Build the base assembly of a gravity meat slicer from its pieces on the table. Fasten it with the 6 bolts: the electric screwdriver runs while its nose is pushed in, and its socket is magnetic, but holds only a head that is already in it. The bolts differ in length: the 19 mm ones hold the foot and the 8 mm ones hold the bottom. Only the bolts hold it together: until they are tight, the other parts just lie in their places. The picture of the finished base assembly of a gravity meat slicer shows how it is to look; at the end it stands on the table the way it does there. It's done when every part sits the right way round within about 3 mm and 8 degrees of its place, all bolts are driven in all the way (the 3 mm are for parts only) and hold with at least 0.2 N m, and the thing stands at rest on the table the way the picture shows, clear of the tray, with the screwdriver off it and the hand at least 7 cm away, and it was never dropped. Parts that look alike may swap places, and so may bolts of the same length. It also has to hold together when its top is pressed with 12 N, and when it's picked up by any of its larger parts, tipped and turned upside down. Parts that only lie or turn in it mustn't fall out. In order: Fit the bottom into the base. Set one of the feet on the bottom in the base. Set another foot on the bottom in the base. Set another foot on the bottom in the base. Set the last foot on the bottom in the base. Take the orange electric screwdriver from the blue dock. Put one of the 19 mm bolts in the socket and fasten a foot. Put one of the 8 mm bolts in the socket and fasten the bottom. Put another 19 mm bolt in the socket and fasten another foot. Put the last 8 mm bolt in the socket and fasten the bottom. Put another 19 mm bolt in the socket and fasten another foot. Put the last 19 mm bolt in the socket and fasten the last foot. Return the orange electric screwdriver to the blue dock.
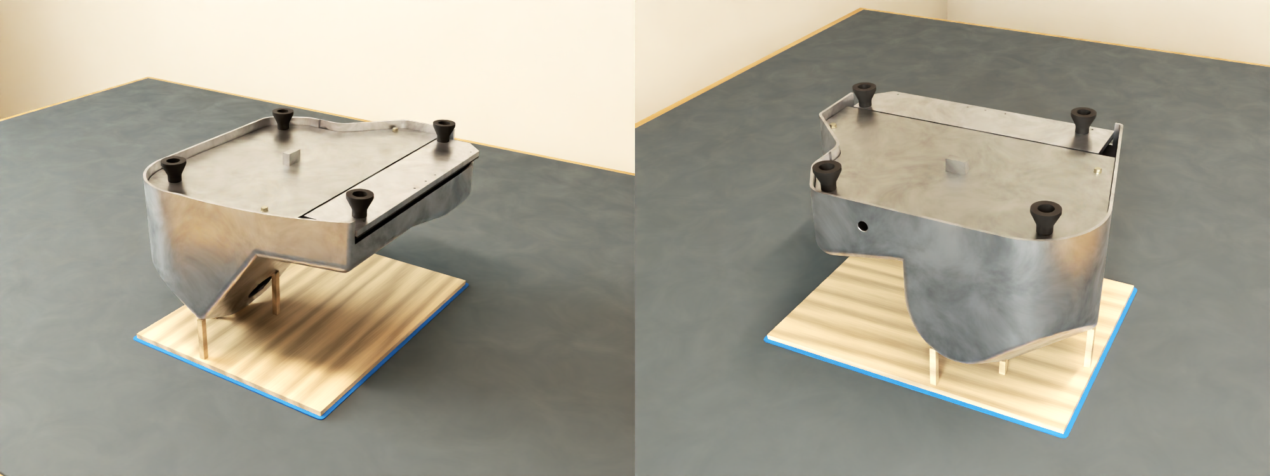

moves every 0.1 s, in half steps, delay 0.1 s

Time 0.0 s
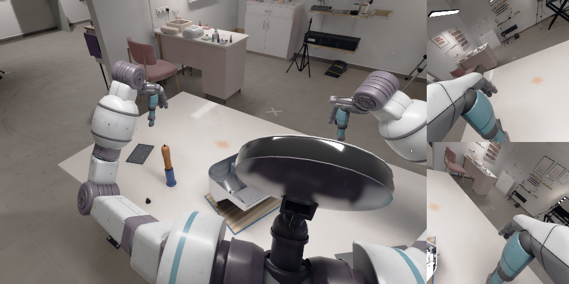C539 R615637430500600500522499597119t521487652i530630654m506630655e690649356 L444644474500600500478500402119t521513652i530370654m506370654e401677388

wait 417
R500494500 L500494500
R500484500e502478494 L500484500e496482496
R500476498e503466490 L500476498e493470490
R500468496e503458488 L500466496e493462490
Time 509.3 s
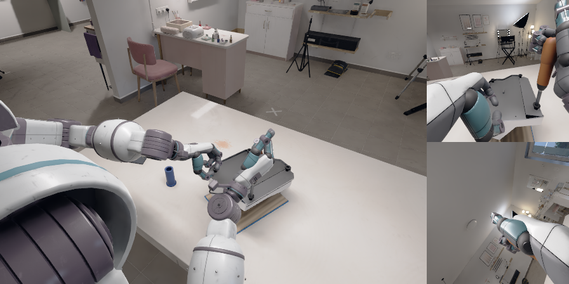C539 R535624406498470596595469492000t584618598i532561594m507560589e490682252 L504665405544588483446511416003t524459633i527425636m509446593e360643437

hold
R502506498
hold
R502508500
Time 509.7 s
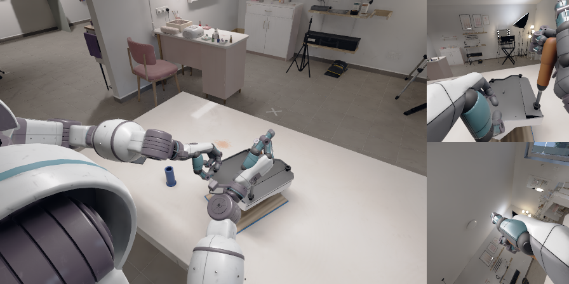C539 R535624406498470595595469492000t584618598i532560593m507560589e490682252 L504665405544588483446511416003t524459633i527425636m509446593e360643437

hold
hold
hold
hold
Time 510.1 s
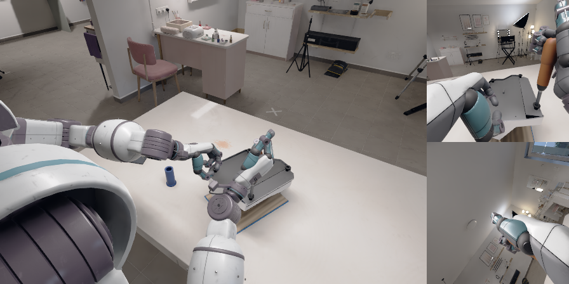C539 R535624406498470595595469492000t584618598i532560593m507560589e490682252 L504665405544588483446511416003t524459633i527425636m509446593e360643437

hold
hold
hold
R500508500
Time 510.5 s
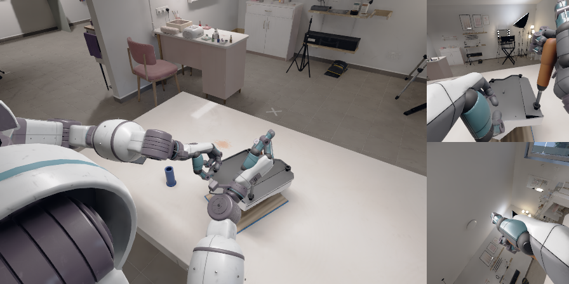C539 R535624406498470595595469492000t584618598i532560593m507560589e490682252 L504665405544588483446511416003t524459633i527425636m509446593e360643437

hold
hold
hold
hold
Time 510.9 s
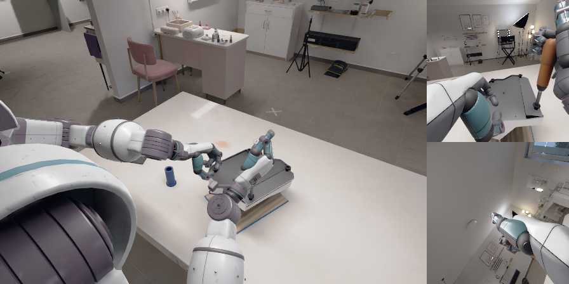C539 R535624406498470595595469492000t584618598i532560593m507560589e490682252 L504665405544588483446511416003t524459633i527425636m509446593e360643437

hold
hold
R502508500
hold
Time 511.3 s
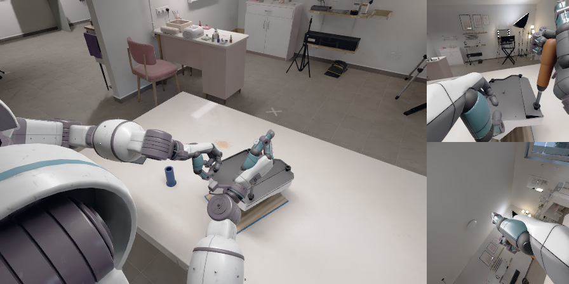C539 R535624406498470595595469492000t584618598i532560593m507560589e490682252 L504665405544588483446511416003t524459633i527425636m509446593e360643437

hold
hold
hold
hold
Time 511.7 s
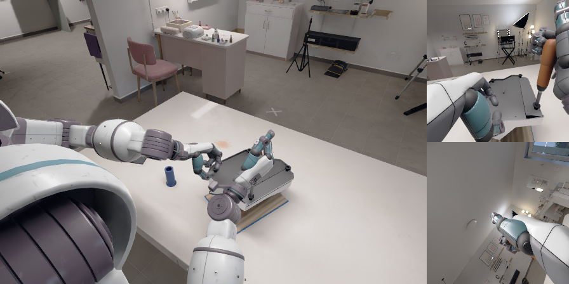C539 R535625406498470595595469492000t584618598i532560593m507560589e490682252 L504665405544588483446511416003t524459633i527425636m509446593e360643437

hold
R500508500
hold
hold
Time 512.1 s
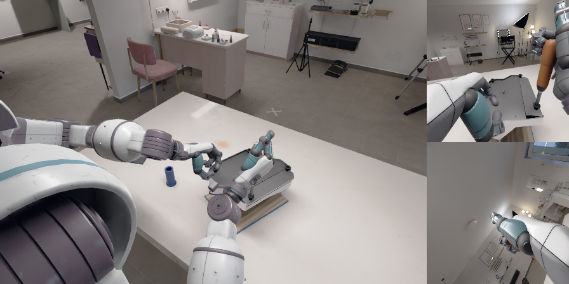C539 R535625406498470595595469492000t584618598i532560593m507560589e490682252 L504665405544588483446511416003t524459633i527425636m509446593e360643437

hold
Ri500499496m500500496
hold
Rm500501496
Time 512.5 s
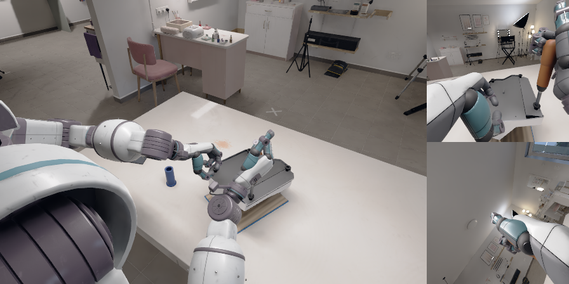C539 R535625406497470595595469493000t584617598i532558592m507558588e491682252 L504665405544588483446511416003t524459633i527425636m509446593e360643437

Ri500499496m500501495
R502508500506502502500
hold
hold
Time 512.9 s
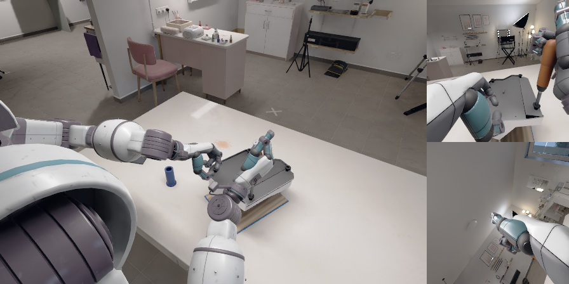C539 R535625406498470595595468492000t584617598i532558592m507558588e490682252 L504665405544588483446511416003t524459633i527425636m509446593e360643437

hold
Re308552578
hold
R500512500
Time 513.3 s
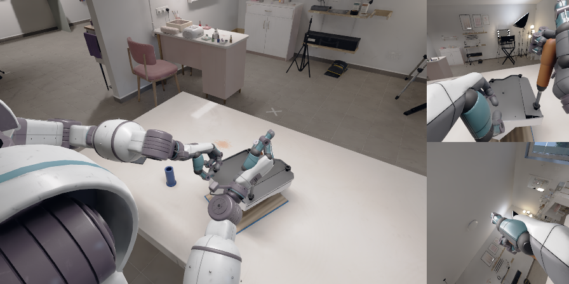C539 R536625406497469595594468492000t584617598i532558592m507558588e483684255 L504665405544588483446510416003t524459633i527425636m509446593e360643437

hold
hold
hold
hold
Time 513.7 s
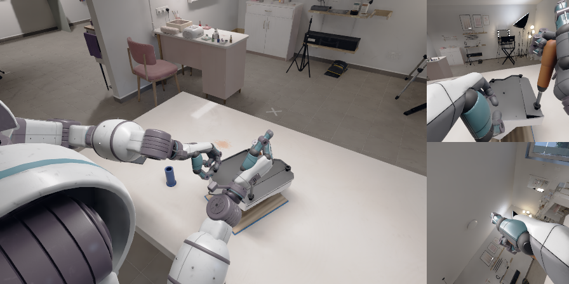C539 R535625406498470595594468492000t585617598i532558592m507558588e463689264 L504665405544588483446511416003t524459633i527425636m509446593e360643437

hold
Rm500500495
hold
hold
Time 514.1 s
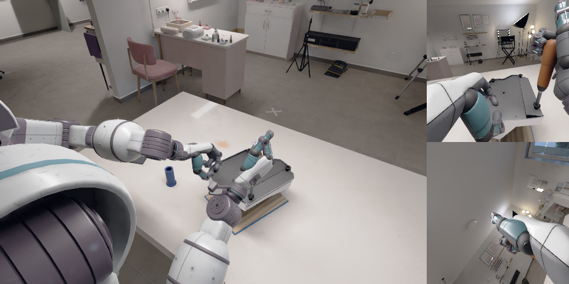C539 R535625406498470595594468492000t585617598i532558592m507558588e462689264 L504665405544588483446511416003t524459633i527425636m509446593e360643437

hold
hold
hold
hold
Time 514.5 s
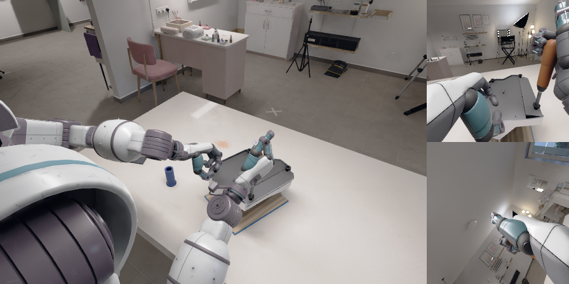C539 R535625406498470595595468492000t585617598i532558592m507558588e461689264 L504665405544588483446511416003t524459633i527425636m509446593e360643437

hold
hold
hold
hold
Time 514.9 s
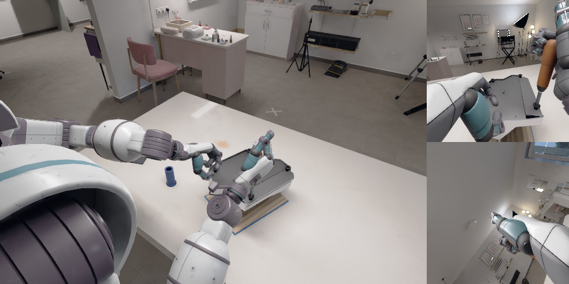C539 R535625406498470595594468492000t585617598i532558592m507558588e462689264 L504665405544588483446511416003t524459633i527425636m509446593e360643437

hold
hold
hold
hold
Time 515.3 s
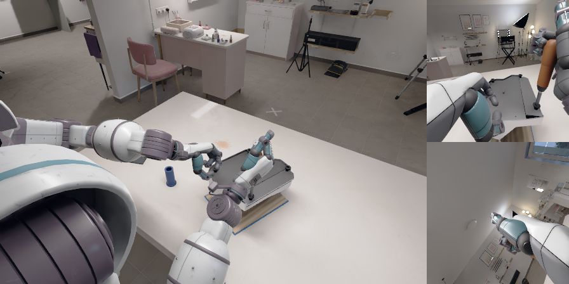C539 R535625406498470595594468492000t585617598i532558592m507558588e462689264 L504665405544588483446511416003t524459633i527425636m509446593e360643437

hold
hold
hold
hold
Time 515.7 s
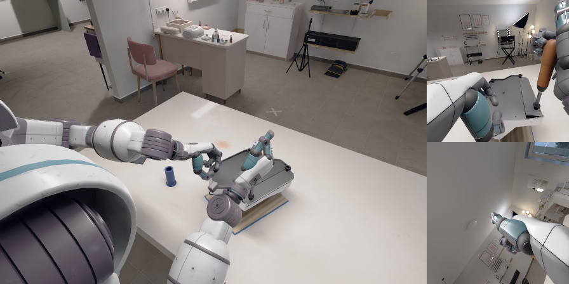C539 R535625406498470595594468492000t585617598i532558592m507558588e462689264 L504665405544588483446511416003t524459633i527425636m509446593e360643437

hold
hold
hold
R502504502
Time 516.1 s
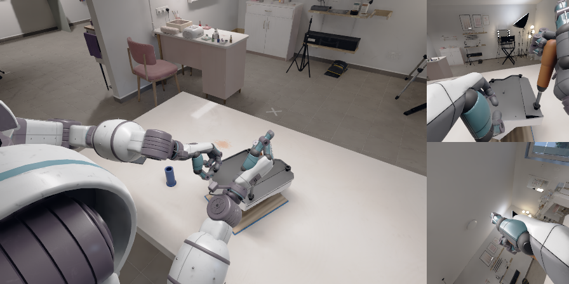C539 R535625406498470595594468492000t585617598i532558592m507558588e462689264 L504665405544588483446511416003t524459633i527425636m509446593e360643437

R502500502e543494479
R500494502
R502486500e530496492
R502480502
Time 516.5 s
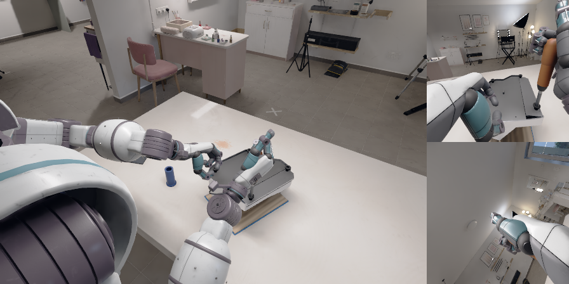C539 R536624406498469595595469492000t585617598i532558592m507558587e463689264 L504665405544588483446511416003t524459633i527425636m509446593e360643437

R500470502e507502512
R498462500i500499496e503500514
R498466498e518498501
R498472498e534496492
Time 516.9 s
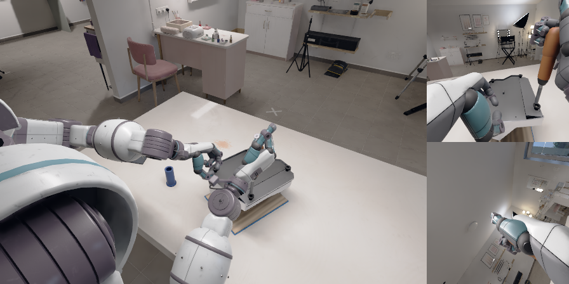C539 R536617406498467595595469491000t584617598i532557592m507557587e466689265 L504665405544588483446511416003t524459633i527425636m509446593e361643437

R500488500e539496486
R500494500
R500498500
hold
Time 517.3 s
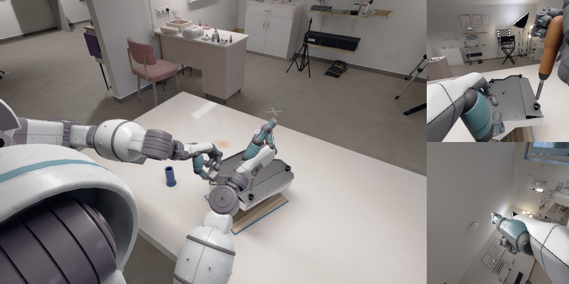C539 R536614406499467594595469491000t585617598i532557592m507557587e471688264 L504665405544588483446511416003t524459633i527425636m509446593e361643437

hold
hold
hold
hold
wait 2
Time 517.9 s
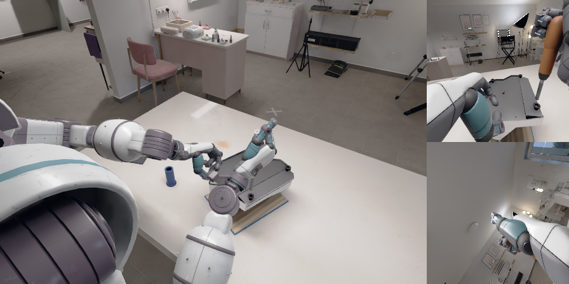C539 R536614406498467594595469491000t585617598i532557592m507557587e471688264 L504665405544588483446511416003t524459633i527425636m509446593e361643437

hold
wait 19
R500506500e511496489
R500514498e517494483
R498522498e520494475
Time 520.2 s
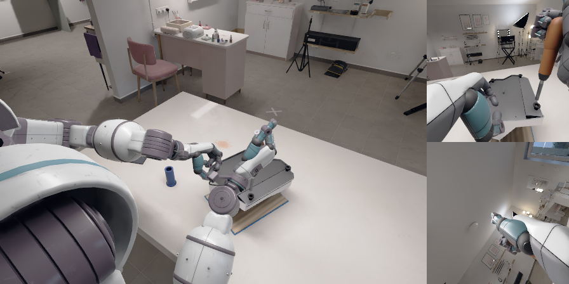C539 R536615406499467594595469491000t585617598i532557592m507557587e471688264 L504665405544588483446511416003t524459633i527425636m509446593e360643437

R498530498e515494477
R500524498
R498516498
R498510498
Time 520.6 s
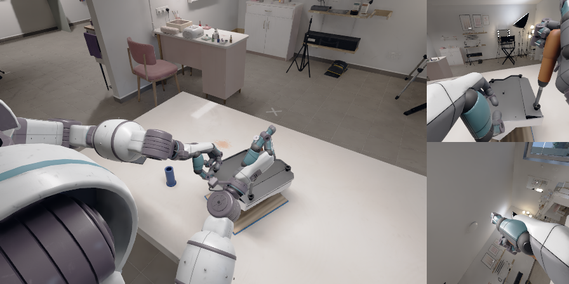C539 R535620406499467594595469491000t584617598i532557592m507557587e474687260 L504665405544588483446511416003t524459633i527425636m509446593e360643437

hold
hold
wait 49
R502502500
R506504500
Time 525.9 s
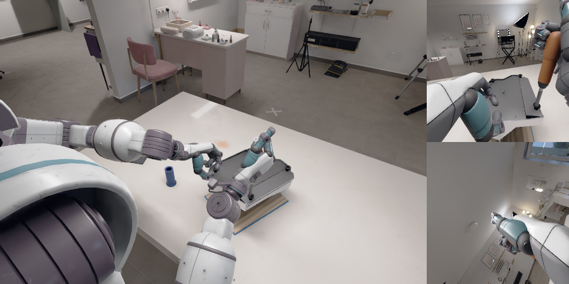C539 R535620405498467594595469491000t584617598i532557592m507557587e474687259 L504665405544588483446511416003t524459633i527425636m509446593e360643437

R508506500
R504510500
R500512502
R498510502
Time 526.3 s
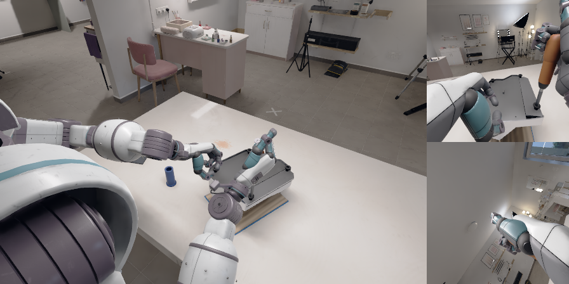C539 R536622405498467594595469491000t585617598i532557592m507557587e476686258 L504665405544588483446511416003t524459633i527425636m509446593e360643437

R500508500498500500500
R500506500
hold
hold
